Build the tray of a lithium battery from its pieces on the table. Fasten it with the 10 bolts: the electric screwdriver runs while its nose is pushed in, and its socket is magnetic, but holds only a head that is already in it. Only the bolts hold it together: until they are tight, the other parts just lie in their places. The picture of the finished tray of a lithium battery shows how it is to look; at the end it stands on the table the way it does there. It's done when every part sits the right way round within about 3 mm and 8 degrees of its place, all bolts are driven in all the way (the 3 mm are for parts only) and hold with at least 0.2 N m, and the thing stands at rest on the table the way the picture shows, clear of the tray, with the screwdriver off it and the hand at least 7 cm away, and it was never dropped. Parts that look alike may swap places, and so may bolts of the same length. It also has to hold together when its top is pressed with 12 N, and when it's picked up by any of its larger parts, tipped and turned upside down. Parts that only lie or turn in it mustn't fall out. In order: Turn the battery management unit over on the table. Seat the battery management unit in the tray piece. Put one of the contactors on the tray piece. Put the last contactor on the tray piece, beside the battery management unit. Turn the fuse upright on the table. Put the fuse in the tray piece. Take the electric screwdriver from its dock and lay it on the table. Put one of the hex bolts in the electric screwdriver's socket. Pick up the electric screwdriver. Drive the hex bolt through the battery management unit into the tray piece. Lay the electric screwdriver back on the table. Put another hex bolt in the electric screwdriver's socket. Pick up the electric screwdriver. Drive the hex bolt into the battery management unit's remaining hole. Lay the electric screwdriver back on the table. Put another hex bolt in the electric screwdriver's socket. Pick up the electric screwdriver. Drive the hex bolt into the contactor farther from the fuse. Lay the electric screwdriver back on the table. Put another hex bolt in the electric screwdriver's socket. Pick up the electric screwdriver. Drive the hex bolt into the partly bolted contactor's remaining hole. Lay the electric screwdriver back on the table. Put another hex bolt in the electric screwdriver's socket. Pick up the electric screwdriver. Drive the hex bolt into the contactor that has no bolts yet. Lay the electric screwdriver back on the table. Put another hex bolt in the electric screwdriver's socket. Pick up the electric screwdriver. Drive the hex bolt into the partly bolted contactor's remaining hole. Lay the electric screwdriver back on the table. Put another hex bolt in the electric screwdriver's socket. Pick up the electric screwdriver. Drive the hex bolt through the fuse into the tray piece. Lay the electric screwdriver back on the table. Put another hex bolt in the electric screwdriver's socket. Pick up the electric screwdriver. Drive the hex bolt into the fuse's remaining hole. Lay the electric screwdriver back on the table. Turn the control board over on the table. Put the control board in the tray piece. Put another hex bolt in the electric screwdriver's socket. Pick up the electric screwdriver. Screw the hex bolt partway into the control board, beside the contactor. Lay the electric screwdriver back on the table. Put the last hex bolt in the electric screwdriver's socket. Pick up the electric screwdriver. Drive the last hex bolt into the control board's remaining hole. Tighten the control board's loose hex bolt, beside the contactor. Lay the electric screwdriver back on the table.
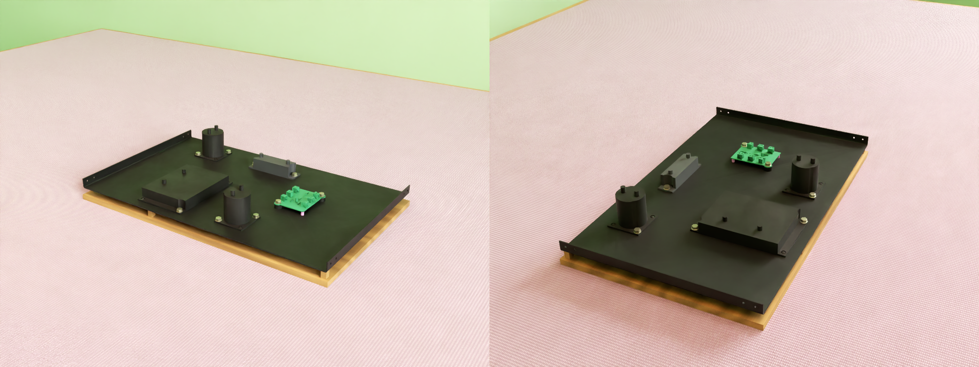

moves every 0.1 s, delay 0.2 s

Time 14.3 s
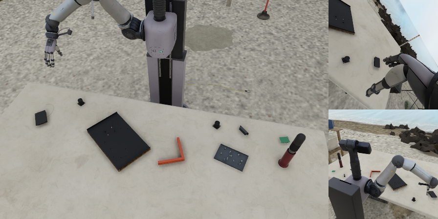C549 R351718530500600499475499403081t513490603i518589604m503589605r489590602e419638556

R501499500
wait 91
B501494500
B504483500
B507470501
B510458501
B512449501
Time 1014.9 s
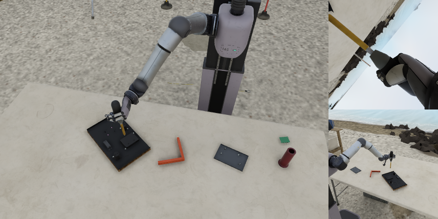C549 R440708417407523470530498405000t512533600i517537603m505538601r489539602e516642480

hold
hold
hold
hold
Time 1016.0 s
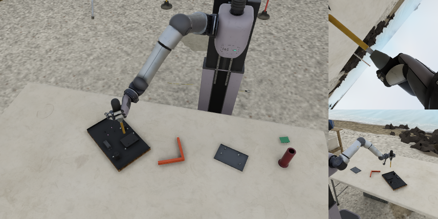C549 R441705417407523470530499405000t512533600i517537603m505538601r489539602e516640481

R521516487500496499500e474508513
R525514484500495500500e468510518
R526511482500495500500e464513523
R524508484500495500500e460518527
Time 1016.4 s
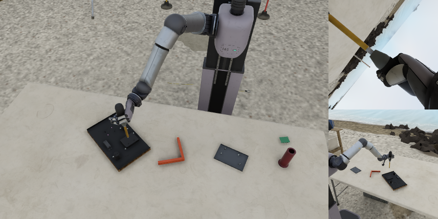C549 R446711413408523468532498405000t512533600i517537603m505538601r489539602e508642485

R518505490500495499500e457523533
R509501498e457526538
R498494505500499500500e459528542
R488487511500502500500t505514495e464527544
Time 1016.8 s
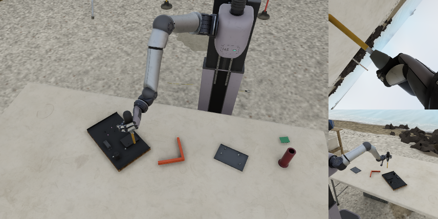C549 R453715408410524464537499407000t512533600i517537603m505538601r489539602e494649495

R479481516500504500500e470524544
R475477518500504500500e476519541
R474476519500504500500e482515536
R477479517500504500500e488511529
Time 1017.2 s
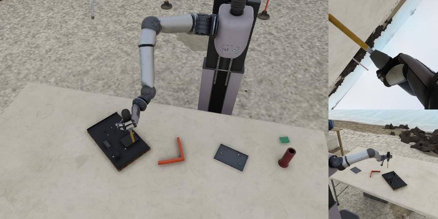C549 R450713411409524466535499406000t512533600i517537603m505538601r489539602e485656506

R484485513
R492490507500502500500
hold
hold
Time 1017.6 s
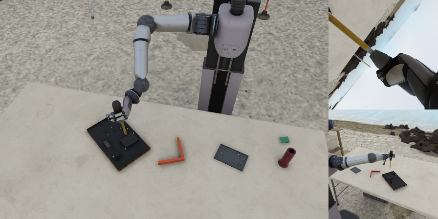C549 R441706417408524470530499405000t512533600i517537603m505538601r489539602e480660517

R502498501
hold
hold
hold
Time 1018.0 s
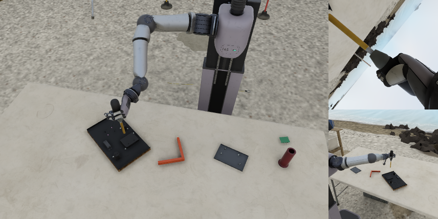C549 R440705417407524471530499405000t512533600i517537603m505538601r489539602e480660517

R502501501
R501506501
R501508501
R501506501
hold
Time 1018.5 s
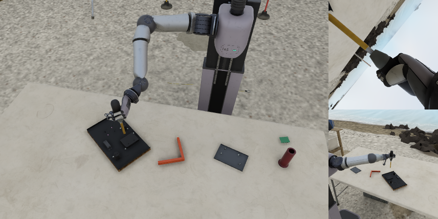C549 R440707417407524471530499405000t512533600i517537603m505538601r489539602e480661517

hold
hold
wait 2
R502502501
R501515502
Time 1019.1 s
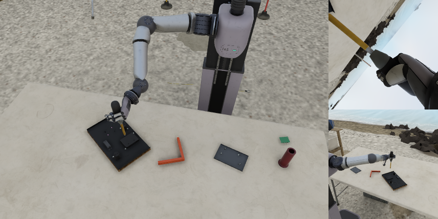C549 R440708417407523471530499405000t512533600i517537603m505538601r489539602e480661517

R501530502
R501541501e502521486
R502542500
R503529500
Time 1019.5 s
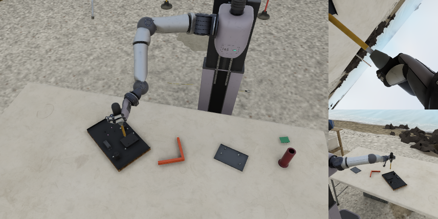C549 R440713417407523471530499404000t512533600i517537603m505538601r489539602e480663515

hold
hold
R502499502500500499500
hold
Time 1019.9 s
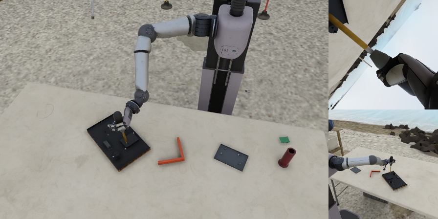C549 R440725417407523471530499405000t512533600i517537603m505538601r489539602e481668511

hold
hold
hold
hold
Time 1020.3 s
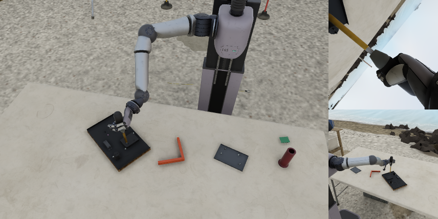C549 R440725417407524471530499405000t512533600i517537603m505538601r489539602e481669511

hold
hold
hold
hold
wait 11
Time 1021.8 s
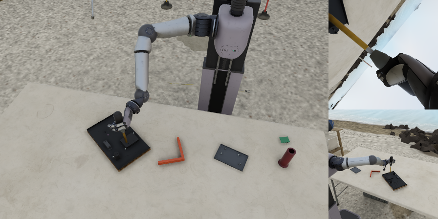C549 R440725417407524471530499405000t512533600i517537603m505538601r489539602e481669511

hold
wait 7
R501498500
R498499490499500501500
R495501479498501502500
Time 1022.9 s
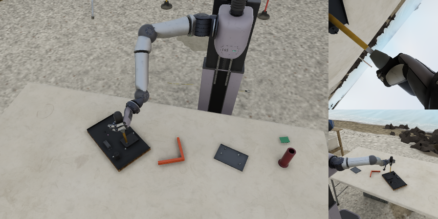C549 R440725417407524471530499405000t512533600i517537603m505538601r489539602e481669511

R493505473498501502500
R493509473498501502500
R494513480
R496517488499500501500
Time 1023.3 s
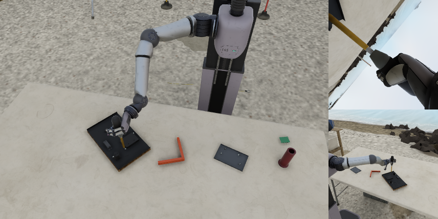C549 R437727409406521471529497404000t512533600i517537603m505538601r489539602e485672502

R498521494
R501523498
R502517500
hold
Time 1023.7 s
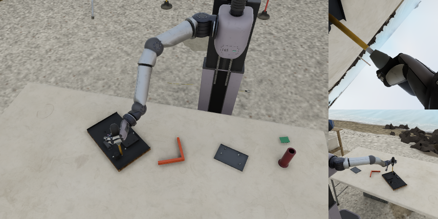C549 R436734406406519471529497404000t512533600i517537603m505538601r489539602e489679495

hold
R502498501
hold
hold
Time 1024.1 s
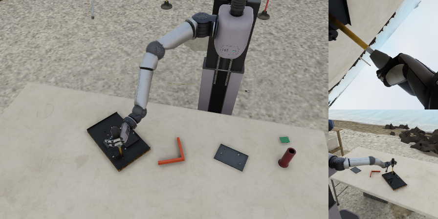C549 R436737406406519471529497404000t512533600i517537603m505538601r489539602e490681495

hold
R501499501
R501500501
R501501501
R501502501
hold
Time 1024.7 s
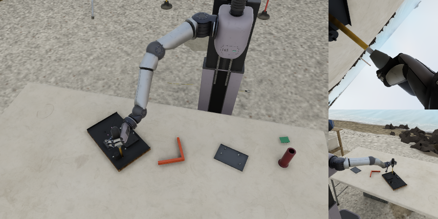C549 R436737406406519471529497404000t512533600i517537603m505538601r489539602e490681494

R502500501
hold
hold
R501498501
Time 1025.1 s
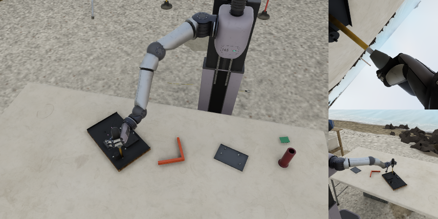C549 R436738406406519471529497404000t512533600i517537603m505538601r489539602e491682494

hold
hold
hold
hold
hold
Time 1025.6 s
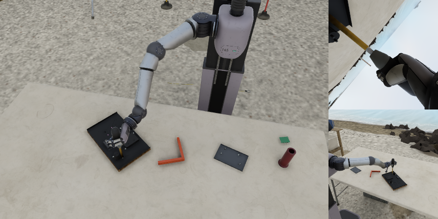C549 R436738406406519471529497404000t512533600i517537603m505538601r489539602e491681494

hold
hold
hold
hold
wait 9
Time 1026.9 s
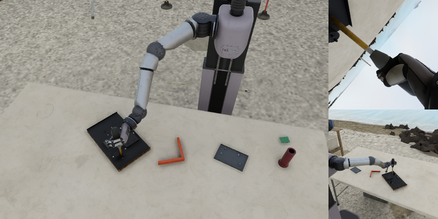C549 R436738406406519471529497404000t512533600i517537603m505538601r489539602e491681494

hold
R501497500
R501494500
R501493500
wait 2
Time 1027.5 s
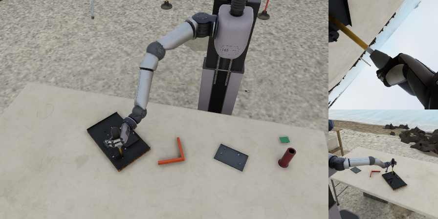C549 R436737405406519471529497404000t512533600i517537603m505538601r489539602e490681494

hold
R502497501
hold
hold
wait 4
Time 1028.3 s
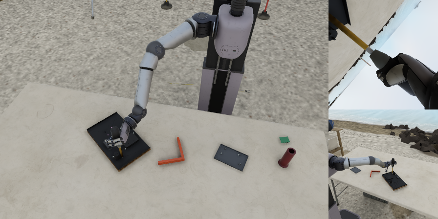C549 R436737406406519471529497404000t512533600i517537603m505538601r489539602e490680494

hold
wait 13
R500498502
R497497503
R496498503
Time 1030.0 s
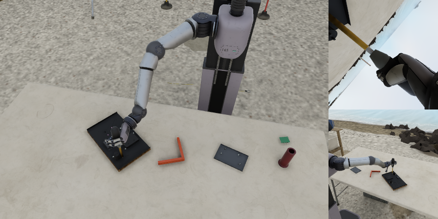C549 R436737406406519471529497404000t512533600i517537603m505538601r489539602e490680494

R496498502
R497499502
hold
R501498501
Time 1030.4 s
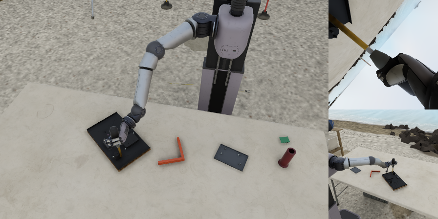C549 R434737406406519471529497404000t512533600i517537603m505538601r489539602e490681495

hold
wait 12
R502499502
R502500502
R502501502
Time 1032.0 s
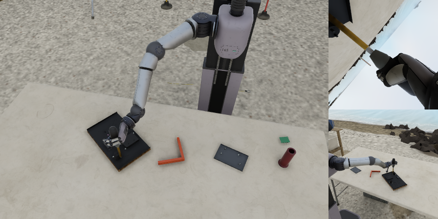C549 R434737406406519471529497404000t512533600i517537603m505538601r489539602e490681495

R501500501
hold
hold
hold
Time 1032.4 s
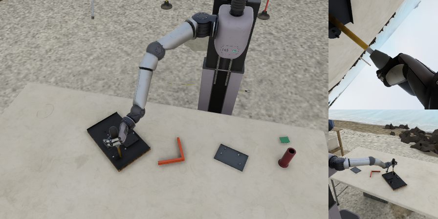C549 R434737406406519471529497404000t512533600i517537603m505538601r489539602e490681495

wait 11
R502497501
R502495500
R502493500
hold
R501495501
